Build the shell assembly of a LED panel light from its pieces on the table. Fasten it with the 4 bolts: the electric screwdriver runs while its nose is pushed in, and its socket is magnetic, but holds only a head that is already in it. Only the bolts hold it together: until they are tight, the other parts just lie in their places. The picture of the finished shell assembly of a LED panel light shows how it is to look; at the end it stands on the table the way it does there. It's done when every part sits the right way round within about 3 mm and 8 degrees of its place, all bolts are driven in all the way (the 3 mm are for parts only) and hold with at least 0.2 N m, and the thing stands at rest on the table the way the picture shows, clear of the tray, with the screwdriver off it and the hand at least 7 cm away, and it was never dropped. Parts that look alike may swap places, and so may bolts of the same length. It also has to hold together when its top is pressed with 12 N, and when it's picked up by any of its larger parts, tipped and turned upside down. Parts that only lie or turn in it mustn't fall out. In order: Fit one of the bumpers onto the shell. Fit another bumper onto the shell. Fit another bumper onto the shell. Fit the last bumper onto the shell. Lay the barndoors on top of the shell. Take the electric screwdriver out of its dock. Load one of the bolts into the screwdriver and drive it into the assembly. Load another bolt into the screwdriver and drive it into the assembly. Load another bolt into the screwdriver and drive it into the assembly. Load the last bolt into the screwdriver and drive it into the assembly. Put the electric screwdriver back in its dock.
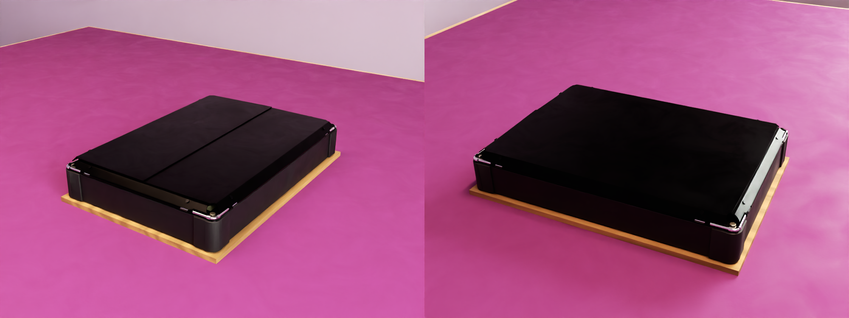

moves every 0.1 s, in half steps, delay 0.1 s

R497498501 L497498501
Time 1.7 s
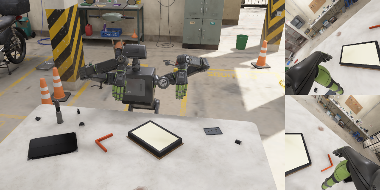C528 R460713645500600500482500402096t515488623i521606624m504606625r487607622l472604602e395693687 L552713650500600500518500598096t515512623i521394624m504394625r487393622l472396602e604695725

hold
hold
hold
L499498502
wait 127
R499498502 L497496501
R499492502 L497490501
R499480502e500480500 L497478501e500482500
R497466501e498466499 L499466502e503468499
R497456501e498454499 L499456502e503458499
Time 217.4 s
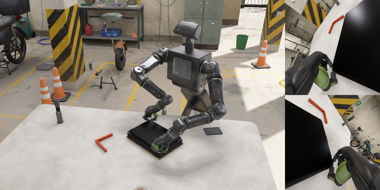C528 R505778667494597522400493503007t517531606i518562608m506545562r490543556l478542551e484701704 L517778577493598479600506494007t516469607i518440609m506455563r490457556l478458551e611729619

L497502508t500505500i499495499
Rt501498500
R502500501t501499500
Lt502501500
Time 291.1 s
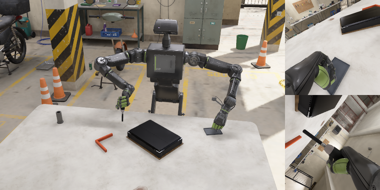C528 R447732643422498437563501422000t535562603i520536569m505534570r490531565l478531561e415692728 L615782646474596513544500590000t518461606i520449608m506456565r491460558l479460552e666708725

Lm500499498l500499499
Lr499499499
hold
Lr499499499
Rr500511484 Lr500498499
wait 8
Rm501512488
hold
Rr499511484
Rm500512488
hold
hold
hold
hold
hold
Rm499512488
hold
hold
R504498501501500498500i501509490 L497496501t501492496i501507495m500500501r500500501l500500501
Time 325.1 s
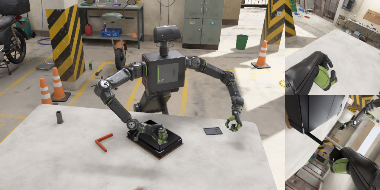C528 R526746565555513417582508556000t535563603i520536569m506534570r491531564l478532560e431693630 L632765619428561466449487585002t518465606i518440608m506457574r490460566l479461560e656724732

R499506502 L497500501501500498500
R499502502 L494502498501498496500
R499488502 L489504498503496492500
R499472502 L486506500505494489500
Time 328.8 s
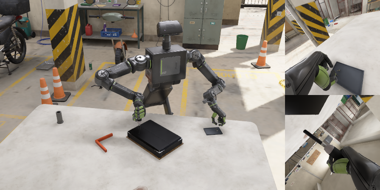C528 R478729602441497419581500441000t535563603i520537569m505534570r491531564l478532560e422699679 L624779651489595471420508559002t518465606i518440608m506457574r490460566l479461560e645746744

hold
hold
hold
hold
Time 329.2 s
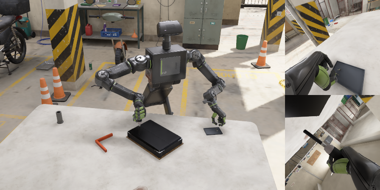C528 R478730600441498419581500441000t535563603i520537569m505534570r491531564l478532560e423699681 L624779650489595472420508559002t518465606i518440608m506457574r490460566l479461560e646746747

hold
Ri500508489
hold
hold
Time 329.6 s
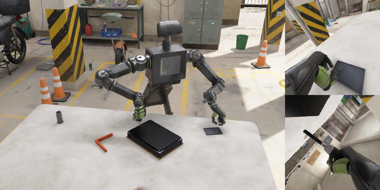C528 R478730602441498419581500441000t535563603i520537569m505534570r491531564l478532560e423699682 L624779651489595472420508559002t518465606i518440608m506457574r490460566l479461560e646746747

hold
hold
hold
hold
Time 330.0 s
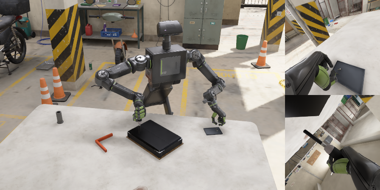C528 R478730601441498419581500441000t535563603i520537569m505534570r491531564l478532560e423699682 L624779651489595472420508559002t518465606i518440608m506457574r490460566l479461560e646746747

hold
L500502500
L498506496500498500500
L497514491
Rm500512489 L497520483500496500500
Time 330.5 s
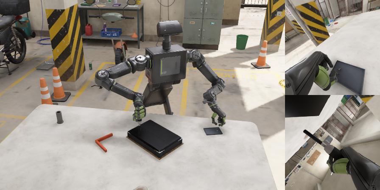C528 R478730601441498419581500441000t535563603i520537569m505534570r491531564l478532560e423699682 L624780650489595472420508559002t518465606i518440608m506457574r490460566l479461560e645747746

L497524483500494500500
Rl501509491 L496524485
L498522492498498499500
L499516497
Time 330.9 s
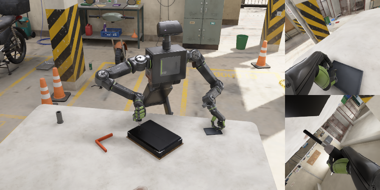C528 R478730601441498419581500441000t535563603i520537569m506534569r491531564l478532560e423699682 L623785647490596472418508557002t518465606i518440608m506457574r490460566l479461560e642749744

Rm500512490 L501512503
L501506503
L501502503
hold
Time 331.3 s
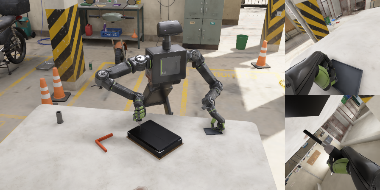C528 R478730601441498419581500441000t535563603i520537569m506534569r491531564l478531560e423699682 L623788646490595472418509556002t518465606i518440608m506457574r490460566l479461560e640750744

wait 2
Rl501509492 Lt499501501
Lt499497501i500505500
hold
Lt500497501i501505500
Li501505500
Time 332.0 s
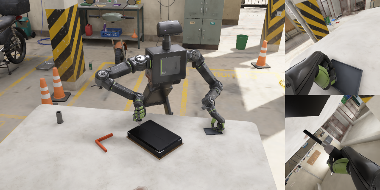C528 R478730601441498419581500441000t535563603i520537569m506534569r491531564l478532560e423699682 L623788646490595472418509556000t517463606i519444608m506457574r490460566l479461560e640750744

Lt500499500
Rm499512490 Lt500497500
Lt500501500i500502499
Lt500498499i500504498m500500499r500500499l500500499
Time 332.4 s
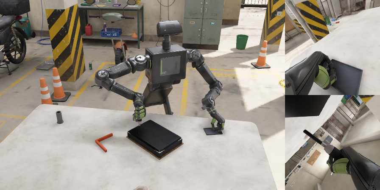C528 R478730601441498419581500441000t535563603i520537569m505534569r491531564l478532560e423699682 L623788646490595472418509556000t518461606i519448609m506457574r490460566l479461560e640750744

Lt500497498i501505497m500500497r500500497l500500497
L501496503m500500497
L502492504t500496498i501505497m500500497r500500497l501500497
L503484502m500500497r500500497
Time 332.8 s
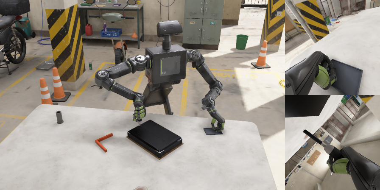C528 R478730601441498419581500441000t535563603i520537569m505534569r491531564l478532560e423699682 L623788646490595472418508556000t518461606i520449608m506457572r490460564l479461557e640750744

Rm500512490 L502478501m500500497r500500497l501500498
L502472501m500500497r500500497l500500498
Rr499511485 L502472501m500500497r500500497l500500498
Rl501510492 L501482503m500500497l500500498
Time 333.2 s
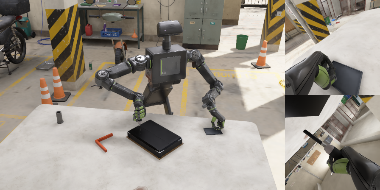C528 R478730601441498419581500441000t535563603i520537569m505534569r491531564l478532560e423699682 L623784646490595472418509556000t518461606i519449608m507457568r491460560l479461554e641749743

Lm500500497r499499498l500499498
L502498501m500499498
L502498501m500499498l500499499
Lr500499499l500499499
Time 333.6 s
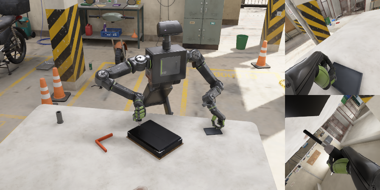C528 R478730601441498419581500441000t535563603i520537569m505534570r491531564l478532560e423699682 L623782646491595472418509556000t518461606i519449608m507456564r490459557l479460552e641749743

Lm500499499
Lr500499499l500499499
Lr500498499
Lt501495497
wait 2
Rm500512490
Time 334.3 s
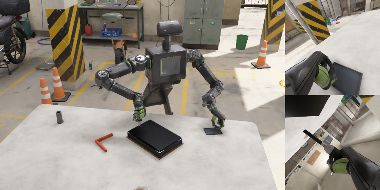C528 R478730601441498419581500441000t535563603i520537569m505534570r491531564l478532560e423699682 L623782646490595472418509556000t518461606i519449608m507455563r490457556l478458551e641749743

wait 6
Ri499508488l501509491
hold
Li501504498
hold
hold
hold
hold
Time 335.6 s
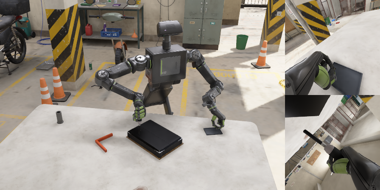C528 R478730601441498419581500441000t535563603i520537569m505534570r491531564l478532560e423699682 L623782646490595472418509556000t518461606i520449608m507455563r490457556l478458551e641749743

Ri500508489
Rr498510485
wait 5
R503496502501500498500r499511485 L499498502499500502500t501493496i501506496m500500501l500500501
R516500501503500495500 L494496498499502504500t502487493i502511493m500501502r500501501
R532504500505500489500 L490494493498506506500t503482488i503517488
R556508497511500481500l501509492 L483492486496512509500t503481487i503517487m499500500e506492492
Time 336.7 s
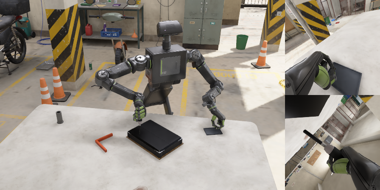C528 R479730601441500419581500441000t535563603i520537569m505534570r491531564l478532560e423699681 L622782646489595472418507557000t518461606i520449608m507455564r490457556l478458551e641749743

R577512494516498472500r499511485 L473490479495516514500m500499499r500499499
R591516492518498466500 L466488472495520518500
R597520493519498465500 L458484466494524523500l501500499
R597520493519500465500 L455484462493526524500m500500499
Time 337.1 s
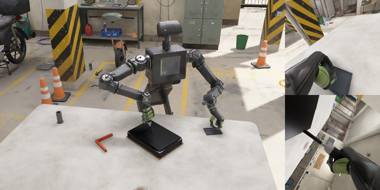C528 R494734599443518420580491441000t535563603i520537569m505534570r491531564l478532560e432703671 L616780641477593471424502566000t518461606i519449608m506455563r490457556l478458552e642748740

R597520493519500465500e566518453 L454484461492526526500
R594520494519498465500 L454484461492526526500
R593520491518498464500r500511485 L454486461492528526500
R592522493519498465500 L453486463493528524500
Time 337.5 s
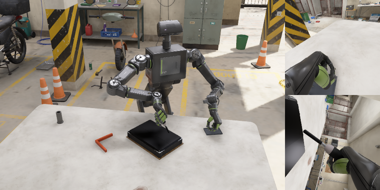C528 R515740597452543424576478439000t535563603i520537569m505534570r491531564l478532560e446708661 L605777632454585473439492579000t518461606i519449608m507455563r490457556l479458551e641746736

R592516493519498465500e560518473 L451484462493528524500
R587516494518498466500 L449482461492526526500
R578518495516498470500 L449484461493526524500
R565518501510498478500 L454484464493524522500
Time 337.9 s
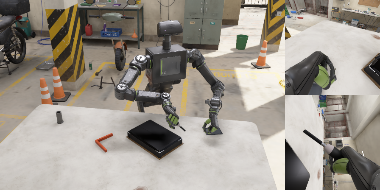C528 R535746595466564431570469436000t535563603i520537569m506534570r491531564l478532560e459713656 L594774624435573481459487590000t518461606i519449608m507455563r490457556l479458551e639745728

R551522503506498485500 L458484469494520520500
R536522508e529512496 L467486477495516514500
R525518510r499511485 L475486483496510509500
R516512509 L484490491498506506500
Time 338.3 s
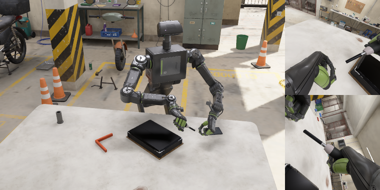C528 R547752595474571435567464435000t535563603i520537569m506534570r491531564l478532560e467717654 L584771617423563490476486596000t518461606i519449608m507455563r490457556l479458551e634743720

R512510508 L491494496
L496496499
R502498504 L499496502
hold
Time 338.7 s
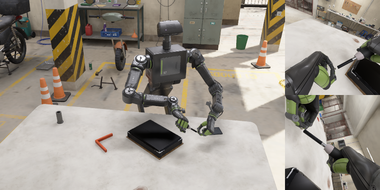C528 R550755596474571434567464435000t535563603i520537569m505534570r491531564l478532560e470719654 L582770615421561491479486597000t518461606i519449608m507455563r490457556l479458551e632742718

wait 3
Rr498510485
hold
R502496504 Lt503481486
R505498503
R507500505
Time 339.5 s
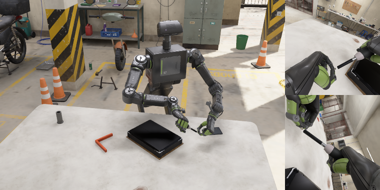C528 R550755597474571434567464435000t535563603i520537569m505534570r490531564l478532560e470719654 L582770615421561491479486597000t518461606i519449608m507455563r490457556l479458551e632742718

R505500506
R504500505r499511485
R505500503
R505502503
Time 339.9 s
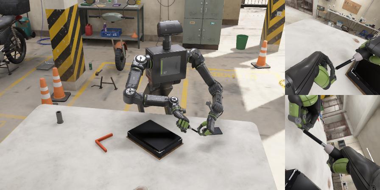C528 R552755597474571434567464435000t535563603i520537569m505534570r490531564l478532560e471719654 L582770615421561491479486597000t518461606i519449608m507455563r490457556l479458551e632742718

R505502503
R507504505
R507506505r500511485
R508506506
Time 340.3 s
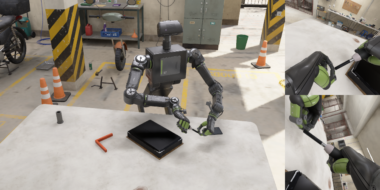C528 R553756597474571434567464435000t535563603i520537569m505534570r491531564l478532560e472720654 L582770615421561491479486597000t518461606i519449608m507455563r490457556l479458551e632742718

R508506506
R508506506
R508506506
Li504517487
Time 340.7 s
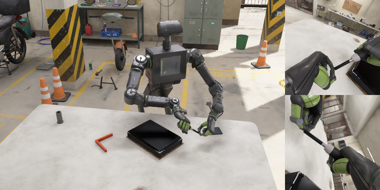C528 R554758597475571435567464435000t535563603i520537569m505534570r491531564l478532560e473721654 L583770615421561491478486597000t516461606i519449608m507455563r490457556l479458551e632742718

hold
R499498504
R497494505
R495492504 L492490502497500501500i504516488
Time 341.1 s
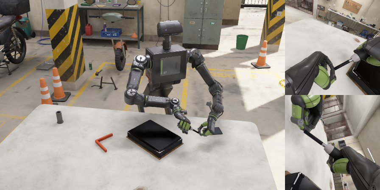C528 R554758597476572435567463435000t535563603i520537569m505534570r491531564l478532560e473721655 L583771615421561491478485597000t517461606i519449608m507455562r490457556l479458551e632742718

R498492503
R499492504r499510485
R501494503
L497496501
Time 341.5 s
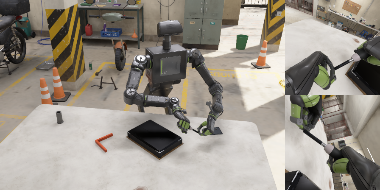C528 R553757597475571434567464435000t535563603i520537569m505534570r491531564l478532560e472720654 L582770615421561491478486597000t517461606i519449608m507455562r490457556l479458551e632743718

hold
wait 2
Lt502486491i502512492
Lt501496498i501504498
Lt500501500i500499500
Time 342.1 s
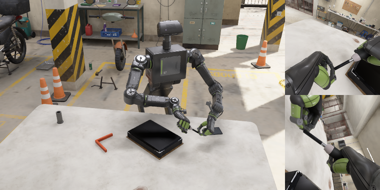C528 R553757597475571434567464435000t535563603i520537569m505534570r491531564l478532560e472720654 L582770615421561491478486597000t518461606i520449608m507455562r490457556l479458551e632743718

Lt499504500i499497500
Lt500506500i499493500m500500501
Rl502509491 Li498491500m500501505r500501502l500501501
Lt500501500i499493500m500501506r500502506l501502505
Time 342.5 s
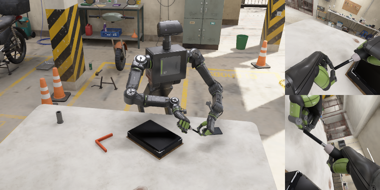C528 R553757597475571434567464435000t535563603i520537569m505534570r491531564l478532560e472720654 L582770615421560491478487597001t517465606i519444608m507455563r490457556l478458551e632743718

Li500498500m500500506r500502505l500502504
Lm500500506r500503504l501502504
Lm500500502r500502503l500501504
Li500501500m500500502r500500502l500500504
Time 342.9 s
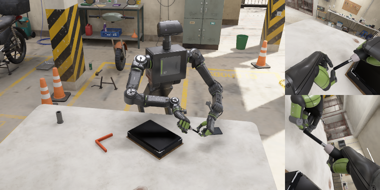C528 R553757597474571434567464435000t535563603i520537569m505534570r491531564l478532560e473720654 L582770615421561491478487597003t517465606i518440608m507456571r491461562l479461556e632743718

Lm500500502r500500502
Rl501509492 Lr500500502
Lr500500502
Lm500500501r500499502
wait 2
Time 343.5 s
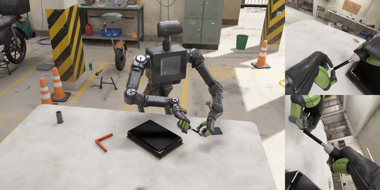C528 R553757597474571434567464435000t535563603i520537569m505534570r491531564l478532560e473720654 L582770615421561491478487597002t517465606i518441608m507456574r491460566l479461559e632743718

hold
hold
hold
hold
hold
Rr499510484
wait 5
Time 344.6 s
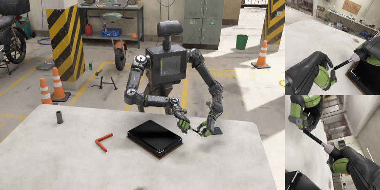C528 R553757597474571434567464435000t535563603i520537569m505534570r491531564l478532560e473720654 L582770615421561491478486597002t517465606i518441608m507456574r491460566l479461559e632743718

Ri500508490
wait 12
R497496501
R493492500i500508489r499511485
R484484499 L501498503
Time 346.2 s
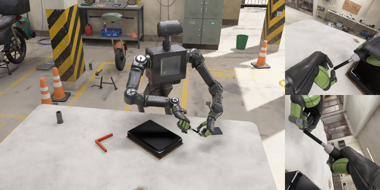C528 R553757597474571434567464435000t535563603i520537569m505534570r491531564l478532560e473720654 L582770615421561491478486597002t517465606i518441608m507456574r491460566l479461559e632743718

R468474500499498502500
R450468502497496508500e453474502 L503500502
R431468506494492513500
R419472512489490517500 L505498503
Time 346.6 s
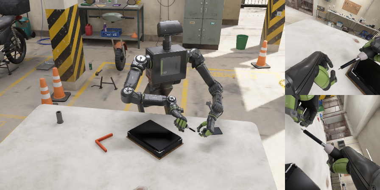C528 R546752597474569433569465436000t535563603i520537569m505534570r491531564l478532560e466717655 L582770615421561491478486597002t517465606i518441608m507456574r491460566l479461559e632743718

R413474518486488520500 L504496505
R412476522487486523500e416466535 L505498506
R411476524486486524500 L508496506
R410476526486486524500 L511494505
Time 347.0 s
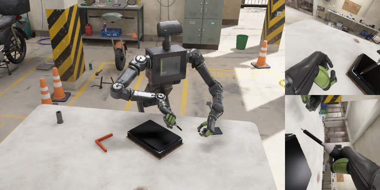C528 R528747599471558424579470446000t535563603i520537569m505534570r491531564l478532560e448711661 L583770615421561491478487597002t517465606i518441608m507456574r491460566l479461559e633743719

R408478529487488523500 L512492503
R408478529485488521500 L512492503
R407478526484486523500l500509492 L512492503
R408478524486486524500 L512492503
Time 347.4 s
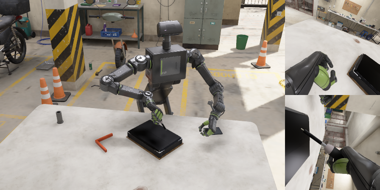C528 R508742605470544415588479458000t535563603i520537569m506534569r491531564l478532560e429704674 L586769616421561491478487597002t517465606i518441608m507456574r491460566l479461559e634742719

R409478523486486524500 L512492503
R408478522486486524500 L512492503
R408478524487486523500l501509492 L511490505
R410478526487486523500 L509490504e510490500
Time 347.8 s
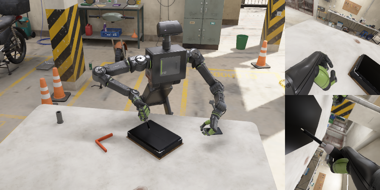C528 R488737609473528408595492470000t535563603i520537569m505534569r491531564l477532560e416694694 L588768616421561491478486597002t517465606i518441608m507456574r491460566l479461559e635742719

R414480523485488521500e476462588 L509490504
R423488520488490518500 L509490504e506496499
R443500519493492514500e491486552 L507494505
R463508516494496508500 L507490500
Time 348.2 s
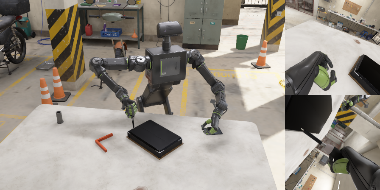C528 R469734614478515403598505479000t535563603i520537569m506534569r491531564l477532560e410685712 L590767617421561491478486597002t517465606i518441608m507456574r491460566l479461559e637741720

R487516513498498503500l502509492
R497510508 L503496502
hold
R502498504502500501500
